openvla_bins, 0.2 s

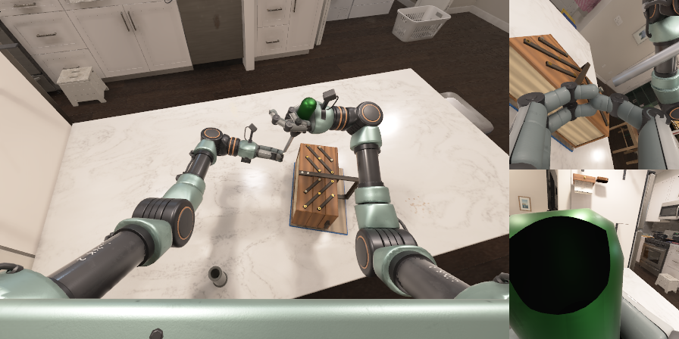R 42 -132 538, -99 -2 -12, -3 -90 44, 0, tips 0 6 136, 12 -31 59, -12 -31 61. L 94 -40 713, 98 20 6, 3 16 -99, 0, tips 0 5 129, 12 -4 130, -12 -4 130. Base. Head 0 56. Camera 785, 0 -56 -83

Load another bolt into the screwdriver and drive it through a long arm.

128 128 128 128 128 128 0 128 128 128 128 128 128 128 128 128 128 128 128 128 128 128 0 128 128 128 128 128 128 128 128 128 128 128 128 128 128
